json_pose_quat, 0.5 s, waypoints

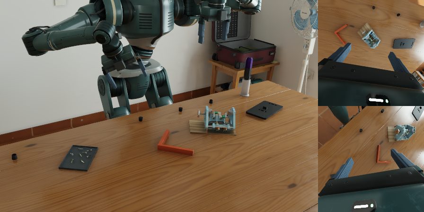R 356 -273 239, -6 49 -87, 48 78 41, 110. L 411 67 365, 0 0 -100, 0 100 0, 110. Base. Camera 1435 -905 688, -74 53 -40, 57 82 4
{"right": {"position": [0.356, -0.273, 0.239], "rotation": [0.092, -0.231, -0.938, -0.241], "gripper": 0.110}, "left": {"position": [0.411, 0.067, 0.365], "rotation": [0.000, 0.000, 1.000, 0.000], "gripper": 0.110}, "base": [0.000, 0.000, 0.000]}

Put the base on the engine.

{"right": {"position": [0.350, -0.091, 0.219], "rotation": [0.162, -0.155, -0.946, -0.234]}}
